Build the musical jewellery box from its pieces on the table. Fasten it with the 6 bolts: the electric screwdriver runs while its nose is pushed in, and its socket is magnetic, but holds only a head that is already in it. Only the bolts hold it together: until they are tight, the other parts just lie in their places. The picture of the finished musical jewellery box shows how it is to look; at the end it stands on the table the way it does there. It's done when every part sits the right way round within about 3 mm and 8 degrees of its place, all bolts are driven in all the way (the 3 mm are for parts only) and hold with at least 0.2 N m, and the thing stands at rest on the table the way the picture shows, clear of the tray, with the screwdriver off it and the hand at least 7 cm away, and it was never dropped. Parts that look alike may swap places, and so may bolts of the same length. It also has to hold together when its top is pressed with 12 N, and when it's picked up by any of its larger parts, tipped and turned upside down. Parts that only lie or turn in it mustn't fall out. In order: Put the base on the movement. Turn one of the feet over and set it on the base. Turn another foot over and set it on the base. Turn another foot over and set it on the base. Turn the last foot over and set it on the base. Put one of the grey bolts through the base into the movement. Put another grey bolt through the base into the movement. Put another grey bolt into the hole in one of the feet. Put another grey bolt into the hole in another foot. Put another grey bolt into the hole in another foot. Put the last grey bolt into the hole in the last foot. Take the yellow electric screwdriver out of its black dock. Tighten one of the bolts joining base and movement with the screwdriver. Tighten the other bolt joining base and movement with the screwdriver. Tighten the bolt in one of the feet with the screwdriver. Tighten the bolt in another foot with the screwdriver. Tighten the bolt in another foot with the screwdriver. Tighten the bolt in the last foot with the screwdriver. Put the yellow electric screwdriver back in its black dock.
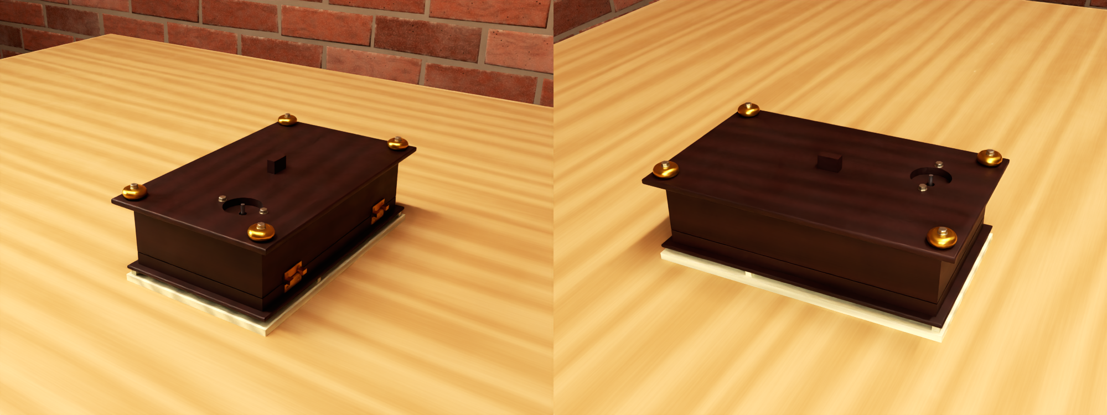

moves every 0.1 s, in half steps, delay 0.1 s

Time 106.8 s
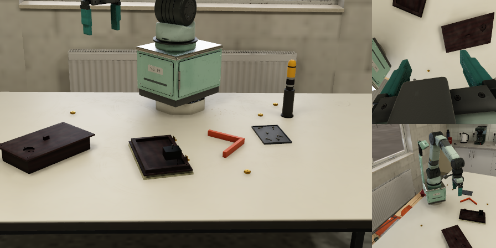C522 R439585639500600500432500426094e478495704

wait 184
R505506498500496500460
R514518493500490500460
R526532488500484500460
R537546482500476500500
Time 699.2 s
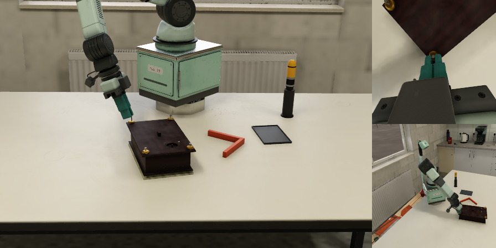C522 R457653640538592489474500404006e422534695

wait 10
R500502500
R500504500
hold
hold
hold
hold
R498504499
hold
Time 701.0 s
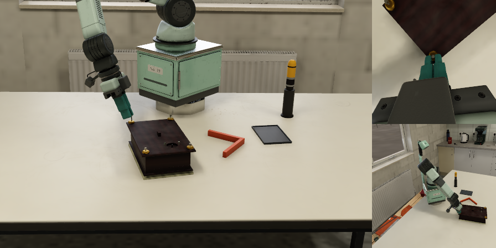C522 R457653640538592489474500403006e421534695

R499502502
R501502503
R503504504
R504504502
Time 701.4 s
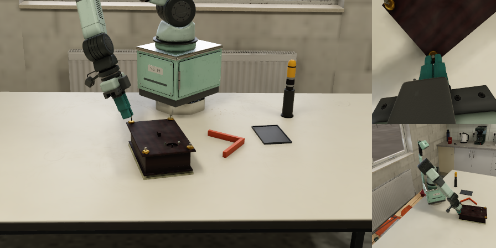C522 R457653641538592489474499404006e421534695

R503504499
R504504497
R504502497
R504502497
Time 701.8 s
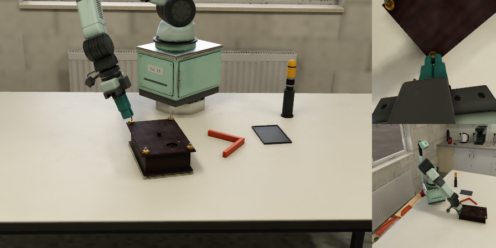C522 R457653640538592489474500404006e422534695

R499504497
hold
R496502498
R496502500
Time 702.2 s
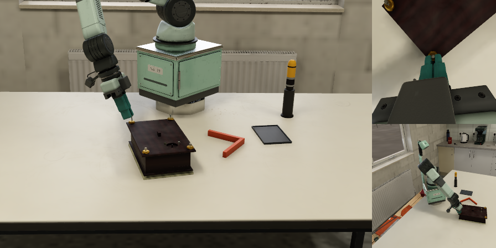C522 R458653640538592489474500403006e421535694

R495502502
R496504505
R499504506
hold
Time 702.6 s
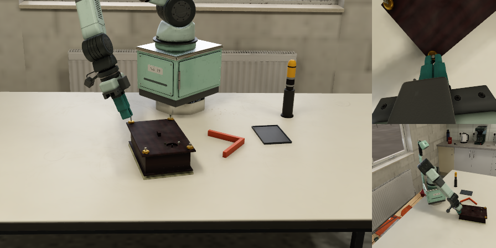C522 R457653640538592489474499404006e421535695

R501502507
hold
R502504505
R504504502
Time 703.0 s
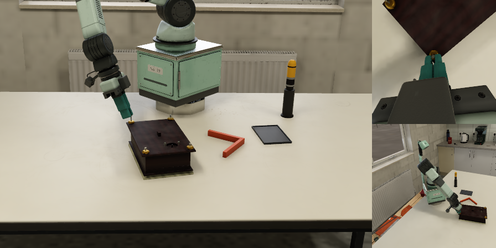C522 R457653641538592489474499404006e421534695

R506504501
R507502499
R506502496
R504504495
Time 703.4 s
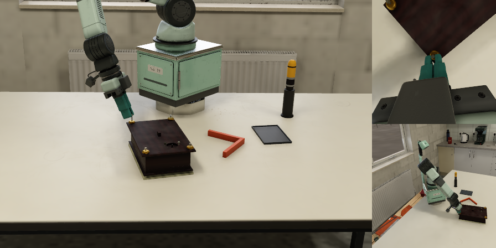C522 R458653641538592489474500404006e422534695

hold
R502502496
R501502494
hold
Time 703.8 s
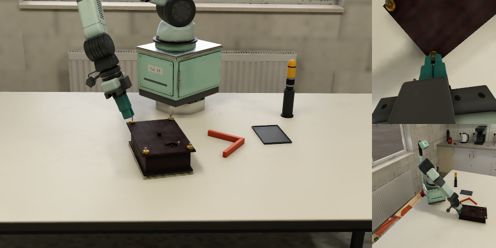C522 R458653640538592489474500404006e422534694

R500502496
R499502497
R496502498
R496502498
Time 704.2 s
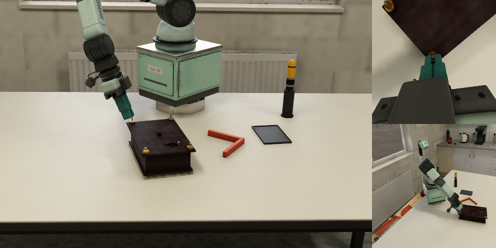C522 R458653640538592490474500403006e422535694

R496502498
R500502500
R502502501
R502504501
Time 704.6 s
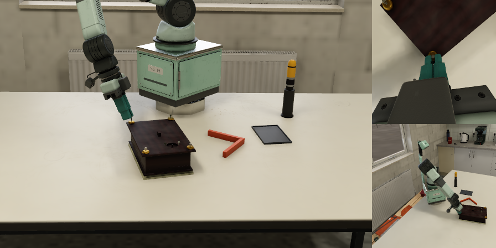C522 R457653640538592489474500404006e422535694

hold
R500504500
hold
R500504500
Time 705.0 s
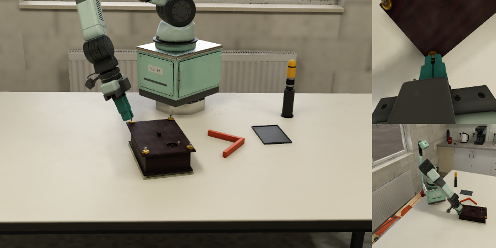C522 R458654640538592489474500404006e421535694

hold
R500504500
hold
R500504500
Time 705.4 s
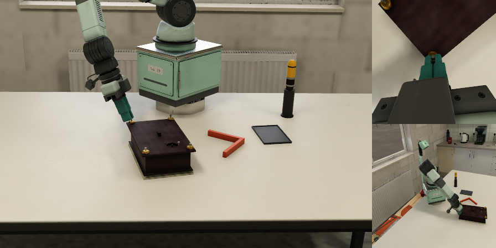C522 R458655640538592489474500404006e421536693

hold
R500504500
hold
R500504500
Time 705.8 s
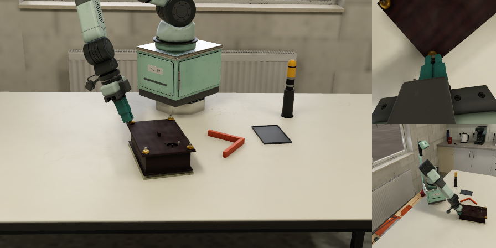C522 R458656640538592489474500403006e421536693

hold
R500506500
R500504500
hold
R500504500500500500500
R500502500
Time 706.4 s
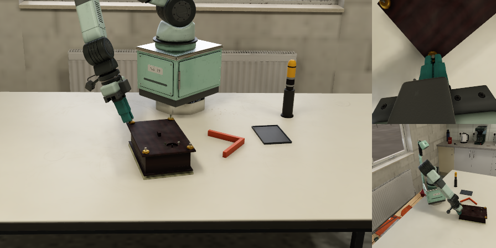C522 R458656640538592489474500404006e421537693

hold
R500500500
hold
hold
hold
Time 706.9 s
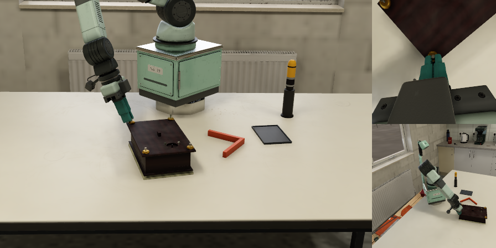C522 R458656640538592489474500403006e421537693

hold
hold
hold
hold
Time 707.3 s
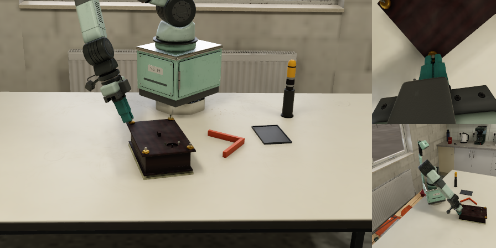C522 R458656640538592489474500403006e421537693

hold
hold
hold
hold
hold
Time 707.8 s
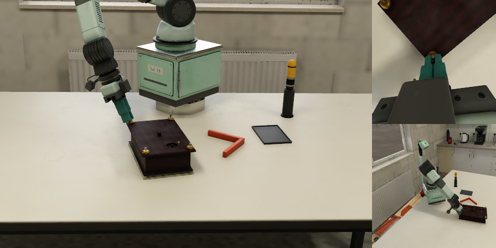C522 R458656640538592489474500403006e421537693

hold
hold
R497500501
R496502503
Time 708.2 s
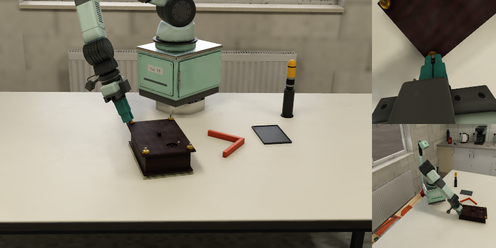C522 R458656640538592489474500403006e421537693

R496502503
R498502504
hold
hold
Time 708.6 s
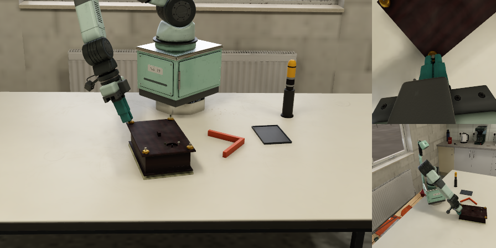C522 R457656640538592489474499403006e420537694

R500502500
hold
hold
hold
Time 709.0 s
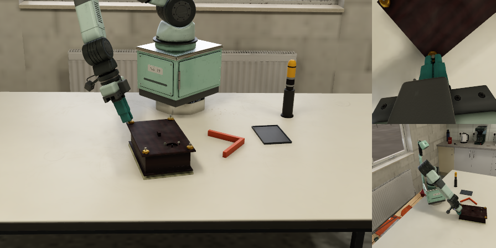C522 R457656640539592489474500404006e420537694

hold
hold
hold
hold
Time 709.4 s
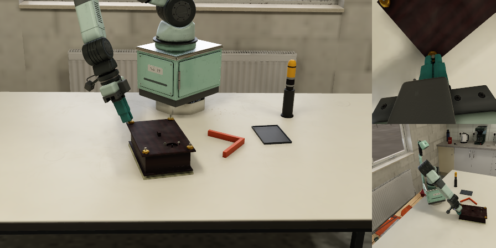C522 R457656640539592489474500404006e420537694

hold
hold
hold
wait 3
R500502500500500500520
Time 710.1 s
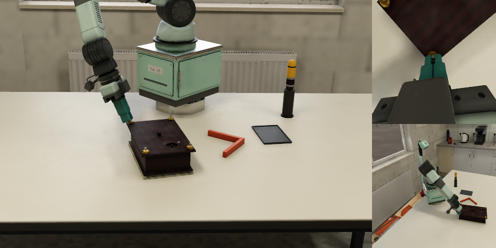C522 R457656640539592489474500404006e420537694

hold
hold
R500500500
hold
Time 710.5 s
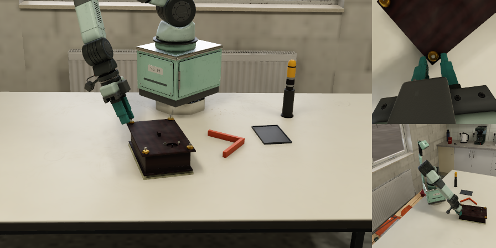C522 R457656640539592489474500403026e420537694

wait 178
R502494501
R507478499
R521466497501504503524
R551470491504510511500
